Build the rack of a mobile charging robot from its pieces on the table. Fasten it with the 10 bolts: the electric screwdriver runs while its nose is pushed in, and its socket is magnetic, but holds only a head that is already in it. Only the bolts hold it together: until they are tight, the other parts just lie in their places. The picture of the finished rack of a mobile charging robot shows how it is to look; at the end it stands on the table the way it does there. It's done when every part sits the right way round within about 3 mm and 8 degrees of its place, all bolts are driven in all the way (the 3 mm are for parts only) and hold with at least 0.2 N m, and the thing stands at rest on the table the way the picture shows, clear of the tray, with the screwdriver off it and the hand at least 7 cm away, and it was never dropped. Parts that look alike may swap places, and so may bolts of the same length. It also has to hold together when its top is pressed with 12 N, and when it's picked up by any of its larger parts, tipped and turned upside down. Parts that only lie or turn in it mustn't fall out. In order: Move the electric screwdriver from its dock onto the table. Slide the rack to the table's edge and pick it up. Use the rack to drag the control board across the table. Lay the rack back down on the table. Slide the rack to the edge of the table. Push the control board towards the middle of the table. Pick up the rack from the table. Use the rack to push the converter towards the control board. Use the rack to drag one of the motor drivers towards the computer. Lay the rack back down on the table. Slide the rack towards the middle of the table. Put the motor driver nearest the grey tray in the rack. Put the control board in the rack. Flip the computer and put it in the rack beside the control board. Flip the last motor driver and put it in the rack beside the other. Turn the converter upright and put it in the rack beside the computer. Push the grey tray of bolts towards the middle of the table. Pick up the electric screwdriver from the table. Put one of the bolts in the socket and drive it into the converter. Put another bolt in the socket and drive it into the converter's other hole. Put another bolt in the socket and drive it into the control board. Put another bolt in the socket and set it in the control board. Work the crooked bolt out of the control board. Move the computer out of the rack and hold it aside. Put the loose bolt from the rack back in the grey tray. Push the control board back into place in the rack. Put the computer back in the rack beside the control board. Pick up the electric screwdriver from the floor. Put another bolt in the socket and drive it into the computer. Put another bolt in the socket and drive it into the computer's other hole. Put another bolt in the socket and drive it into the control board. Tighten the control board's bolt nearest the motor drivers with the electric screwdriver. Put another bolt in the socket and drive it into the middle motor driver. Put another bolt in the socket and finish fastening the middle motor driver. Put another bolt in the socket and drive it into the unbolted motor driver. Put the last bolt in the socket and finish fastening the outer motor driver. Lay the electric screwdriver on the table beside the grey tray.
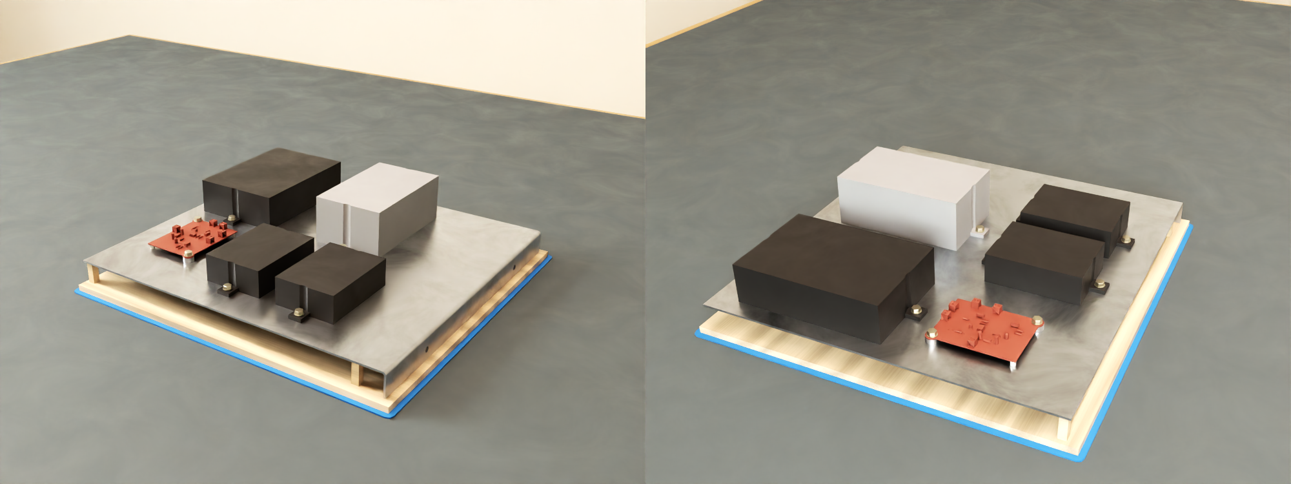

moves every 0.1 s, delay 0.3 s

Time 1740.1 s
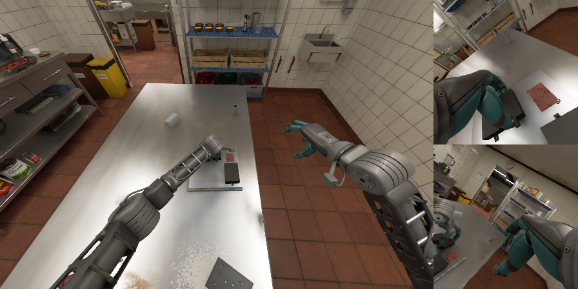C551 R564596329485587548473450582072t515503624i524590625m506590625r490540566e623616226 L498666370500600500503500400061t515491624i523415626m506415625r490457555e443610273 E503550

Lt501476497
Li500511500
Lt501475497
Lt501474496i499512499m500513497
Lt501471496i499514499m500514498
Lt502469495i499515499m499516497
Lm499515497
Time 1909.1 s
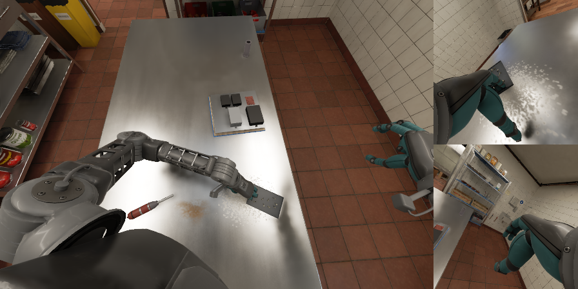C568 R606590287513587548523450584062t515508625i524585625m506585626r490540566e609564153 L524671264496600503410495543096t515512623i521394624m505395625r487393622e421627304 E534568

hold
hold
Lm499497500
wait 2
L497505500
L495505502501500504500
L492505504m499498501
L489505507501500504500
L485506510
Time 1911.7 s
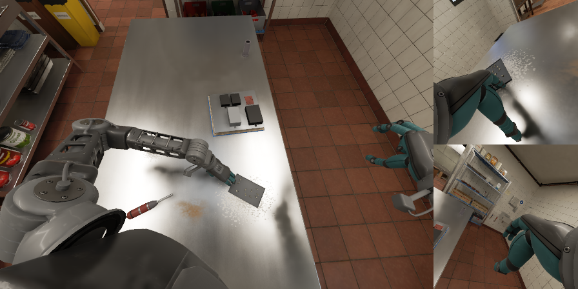C568 R607590287514587548523450584062t515508625i524585625m506585626r490540566e608564153 L501671281497600502413497549096t515512623i521394624m504388623r487393622e394611309 E534568

L471508519502500506500
L472508519502500506500
L473508518502500506500
L473507518502500506500
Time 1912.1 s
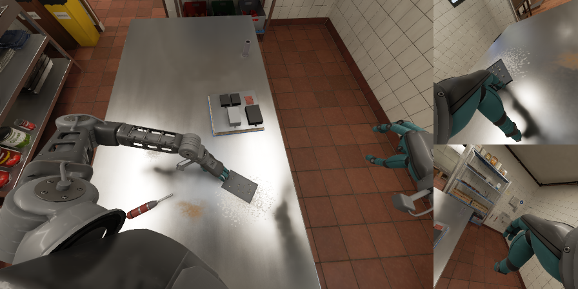C568 R606590287514587548523450584062t515508625i524585625m506585626r490540566e608564153 L494671286497600503413496550096t515512623i521395624m504389624r487393622e388605309 E534568

L472507518502500506500i499498499
L472508518502500506500
L472508518502501506500
L472507518
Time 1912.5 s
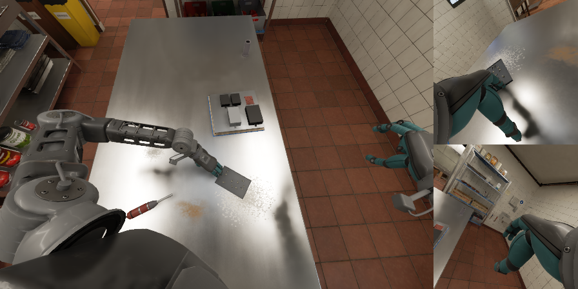C568 R606590287514587548523450584062t515508625i524585625m506585626r490540566e608564153 L487671291497600503414496551096t515512623i521395625m504390624r487393622e382598309 E534568

L472507518i501497499
L472507518502500505500
L472507518
L472507518502500505500i501496499
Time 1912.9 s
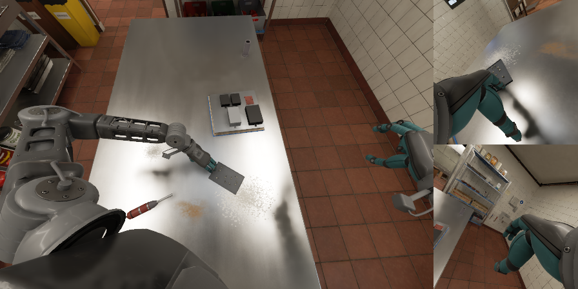C568 R606590287514587548523450584062t515508625i524585625m506585626r490540566e608564153 L480671297497600503415496553096t515512623i520397625m504391624r487393622e378592308 E534568

L472507518502501506500
L473506518i501496499m499534501
L472506518i501496499
L472506518502500505500m500534501
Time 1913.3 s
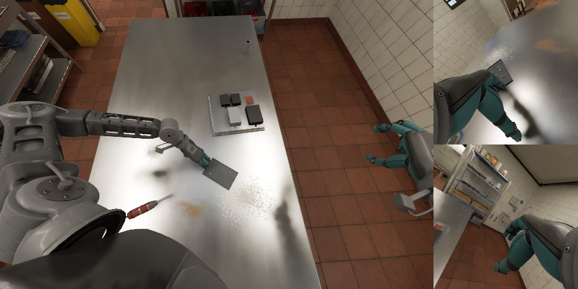C568 R606590287514587548523450584062t515508625i524585625m506585626r490540566e608564153 L473671302497600503416496554096t515512623i521396625m504391624r487393622e374586306 E534568

L472507518
L472506517
L472506517i500501500
L472506517i500502501
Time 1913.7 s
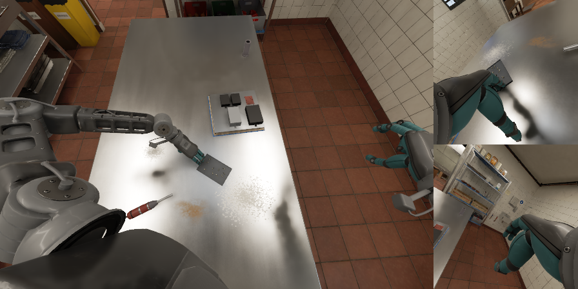C568 R606590287514587548523450584062t515508625i524585625m506585626r490540566e608564153 L466671307497600503417495555096t515512623i521393624m503393625r487393622e371581305 E534568

L472506517
L472506516m501531501
L471506516
L471506516i499501500
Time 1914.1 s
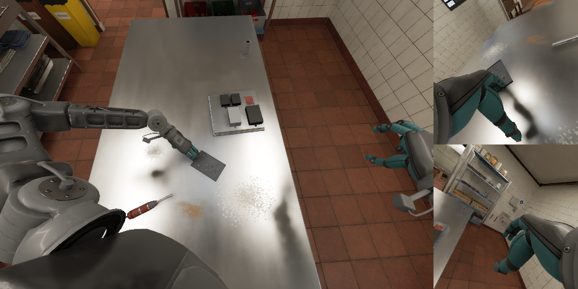C568 R606590287514587548523450584062t515508625i524585625m506585626r490540566e608564153 L459671312497600503417495555096t515512623i522393623m503393625r487393622e369576303 E534568

L471506516
L472506516
L472506516
L471505516
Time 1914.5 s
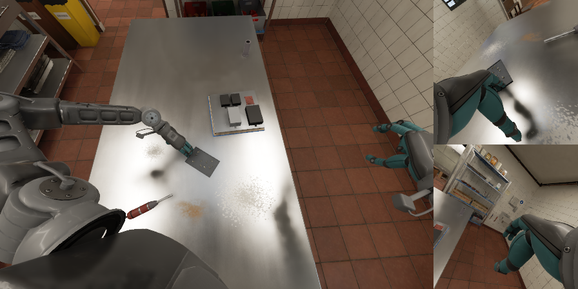C568 R606590287514587548523450584062t515508625i524585625m506585626r490540566e608564153 L452671317497600503417495555096t515512623i521394624m503393625r487393622e367572302 E534568

L471505516
L472505515
L472505515m501531500
L472505515
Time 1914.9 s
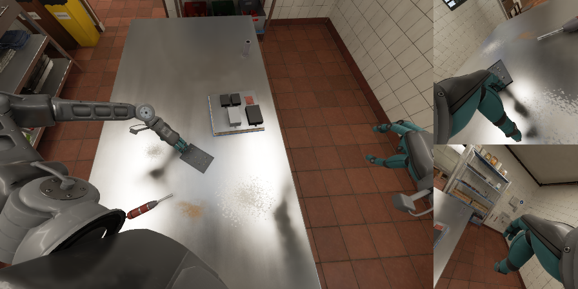C568 R606590287514587548523450584062t515508625i524585625m506585626r490540566e608564153 L444671322497600503417495555096t515512623i521394624m503393625r487393622e366568301 E534568

L472505516
L473505515
L474505514
L480505511
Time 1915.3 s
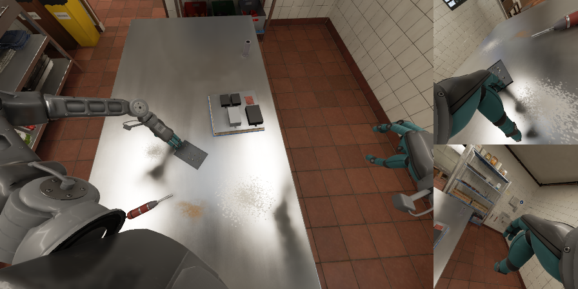C568 R606590287514587548523450584062t515508625i524585625m506585626r490540566e608564153 L437671327496600503417495555096t515512623i521394624m504394625r487393622e365565300 E534568

L486505507m501530500
L490505504
Lm501529501
Le503496504
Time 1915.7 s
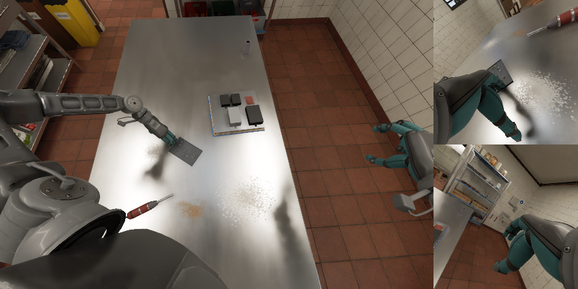C568 R606590287514587548523450584062t515508625i524585625m506585626r490540566e608564153 L431671331496600503417495555096t515512623i521394624m504395625r487393622e365564299 E534568

Re500500500 Lm501528501
hold
hold
hold
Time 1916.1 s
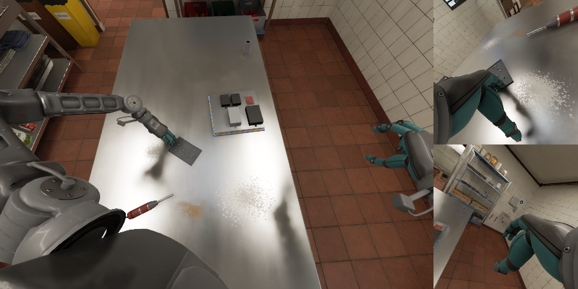C568 R606590287514587548523450584062t515508625i524585625m506585626r490540566e608564153 L431671332496600503417495555096t515512623i521394624m504395625r487393622e365564300 E534568

Lm501527501
hold
hold
hold
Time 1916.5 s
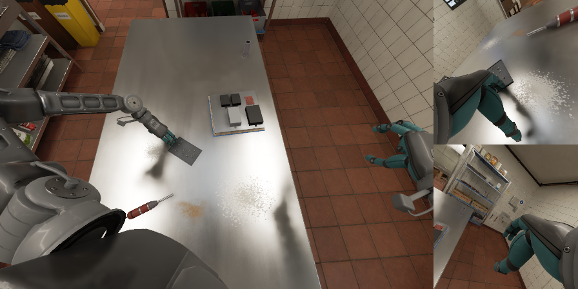C568 R606590287514587548523450584062t515508625i524585625m506585626r490540566e608565153 L431671332496600504417495555096t515512623i521394624m504395626r487393622e365563300 E534568

hold
Lm500526501
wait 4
Lm500525501
hold
hold
hold
Lm500524501
hold
hold
Lm501524501
hold
hold
hold
L492505503501500504500m500523501
hold
hold
L493500502
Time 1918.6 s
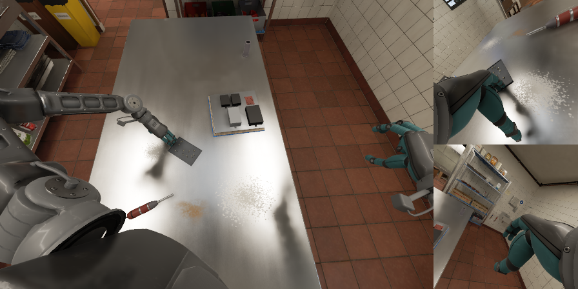C568 R606590287514587548523450584062t515508625i524585625m506585626r490540566e608565153 L430671332496600503417495555096t515512623i521394624m504394625r487393622e365564300 E534568

L495493501e501489500
L496485500
L497480501m501519500
L501473500m500487500
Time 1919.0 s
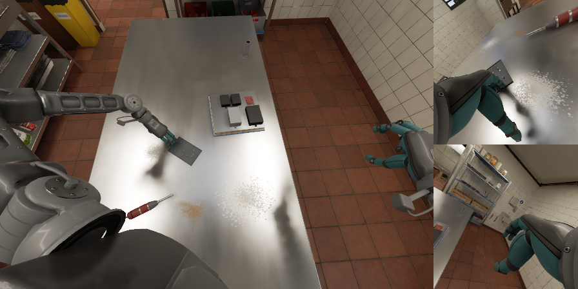C568 R606590287514587548523450584062t515508625i524585625m506585626r490540566e608565153 L430670331495600503417494555096t515512623i521394624m503396626r487393622e365564300 E534568

L501468500m500479499
L505464504500498500500m500481498
L514466508500496498500
L529474512500493496500
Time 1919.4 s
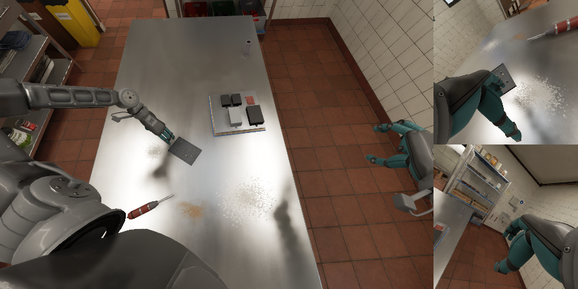C568 R606589287514587548523450584062t515508625i524585625m506585626r490540566e609565153 L430661331493600505417491555096t515512623i521394624m504408627r487393622e365556299 E534568

L542484515500489494500m500499500
L549491517500487493500
L550493517500487493500
L550494517500488493500
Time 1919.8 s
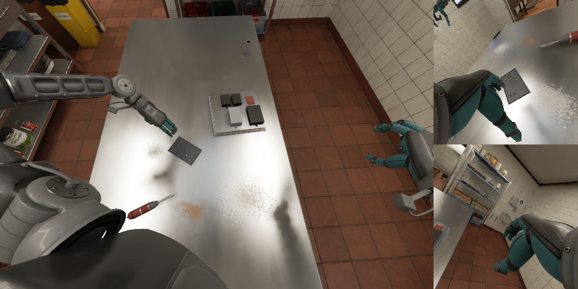C568 R606590287513587548523450584062t515508625i524585625m506585626r490540566e609565153 L438648335496600504413494549096t515512623i521394624m504394625r487393622e365550296 E534568

L550494517501487493500
L549491517501487493500
L549487516501486492500
L547482516500486492500
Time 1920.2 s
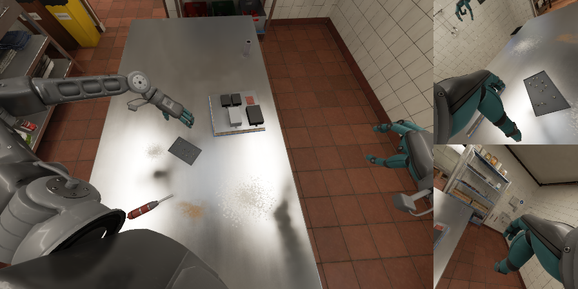C568 R606590287514587548523450584062t515508625i524585625m506585626r490540566e609565153 L459645342505600504405503532096t515512623i521394624m504394625r487393622e367564301 E534568

L545478515500486492500
L541473514501485492500
L537470512501484491500
L532468510501484491500
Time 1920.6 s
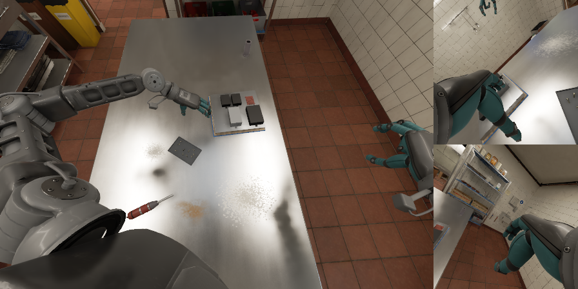C568 R606590287514587548523450584062t515508625i524585625m506585626r490540566e609565153 L479639348514599505402513513096t515512623i521394624m504394625r487393622e372580306 E534568

L527467509500483491500
L524463508500483491500
L521460507501483490500
L518456505501483490500
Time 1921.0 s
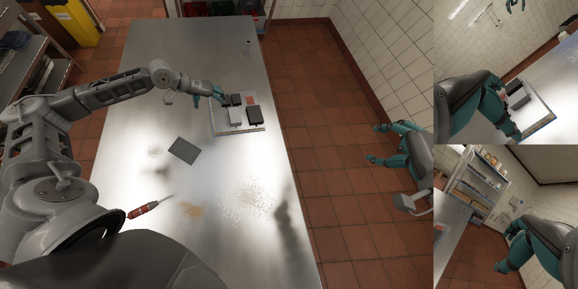C568 R606590287514587548523450584062t515508625i524585625m506585626r490540566e609565153 L494627353524597510403525491096t515512623i521394624m504394625r487393622e378587309 E534568

L514453504500482491500
L512452504500483491500
L511454503500484491500
L508463501500488493500
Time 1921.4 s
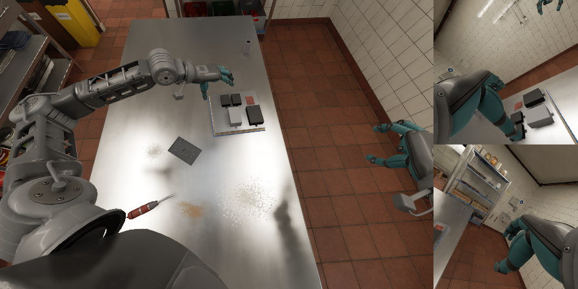C568 R606590287514587548523450584062t515508625i524585625m506585626r490540566e609565153 L503610355533593518413537468096t515512623i521394624m504394625r487393622e380587311 E534568

L505474500500491495500
L502487501
L501495500500498499500
hold
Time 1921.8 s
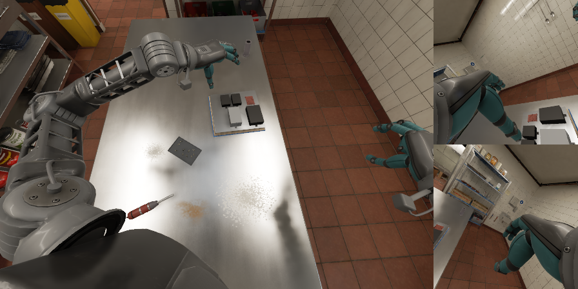C568 R606590287514587548523450584062t515508625i524585625m506585626r490540566e609565153 L507592356538589524425545452096t515512623i521394624m504394625r487393622e385589314 E534568

hold
hold
hold
hold
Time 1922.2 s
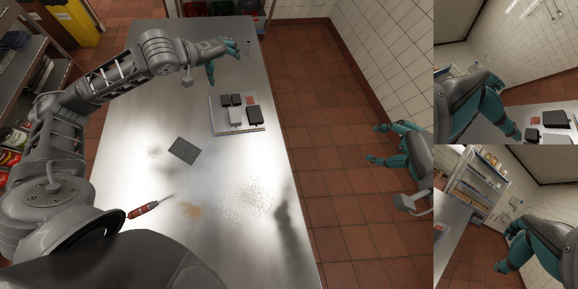C568 R606590287513587548523450584062t515508625i524585625m506585626r490540566e609565153 L507590357539588526428547449096t515512623i521394624m504394625r487393622e387590315 E534568

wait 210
B501499504
B501498510
B502497516
L500500500 B503497522
B504495528
B504493534
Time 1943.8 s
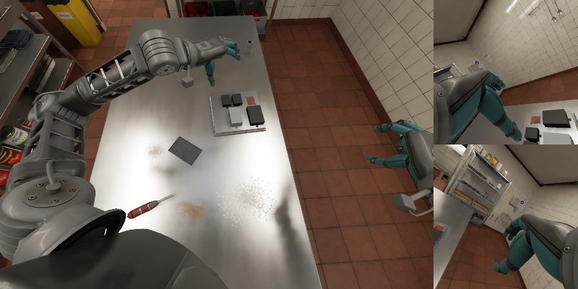C568 R606590288513587548523450584062t515508625i524585625m506585626r490540566e609565154 L507590357539588526428547449096t515512623i521394624m504394625r487393622e386590314 E534568

B505492540
B506491545
B507489551
B507487556
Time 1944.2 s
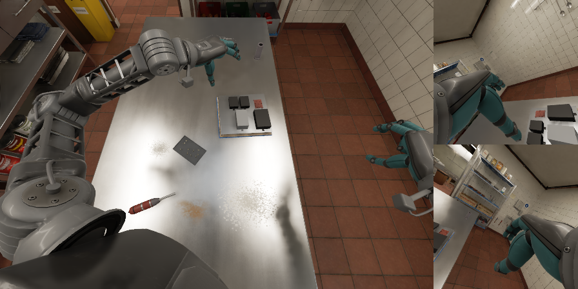C568 R610592286512587548521450584062t515508625i524585625m506585626r490540566e616567153 L509592353539588527429547448096t515512623i521394624m504394625r487393622e390592309 E534568

B508485561
B508483565
B507481569
B507479573
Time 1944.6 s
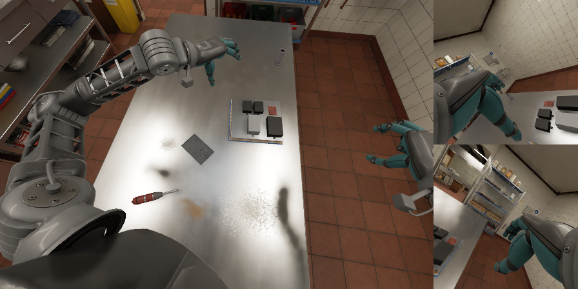C569 R608587284511587549519450585062t515508625i524585625m506585626r490540566e618562151 L505588349538588528430547446096t515512623i521394624m504394625r487393622e387587301 E534568

B507477576
B506475580
B505473583
B503471585
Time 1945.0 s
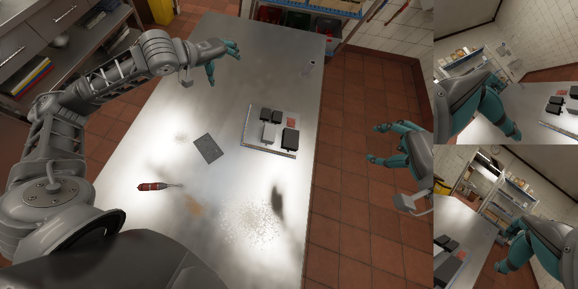C568 R605589288511587548519450585062t515508625i524585625m506585626r490540566e614564155 L502589353538588527430547446096t515512623i521394624m504394625r487393622e384589305 E534568

B501470587
B500469588
B498468590
B496468590
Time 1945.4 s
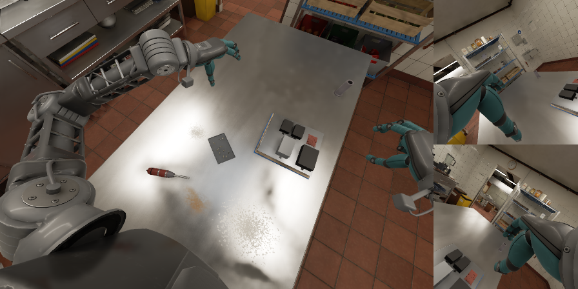C568 R605589289511587549518450585062t515508625i524585625m506585626r490540566e615564155 L502589353538588528430547446096t515512623i521394624m504394625r487393622e384589304 E534568

B494468591
B492469590
B490470590
B488472589
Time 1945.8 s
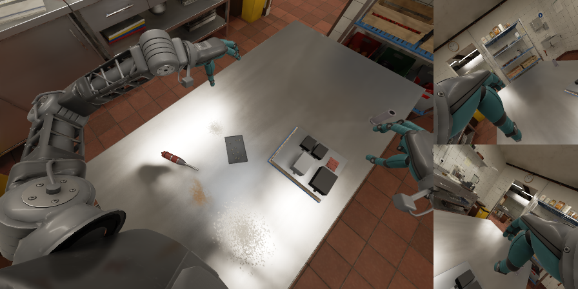C568 R607591291511587548518450585062t515508625i524585625m506585626r490540566e617566158 L505591355538588528430547446096t515512623i521394624m504394625r487393622e386591307 E534568

B486473587
B485475585
B485477583
B485479581
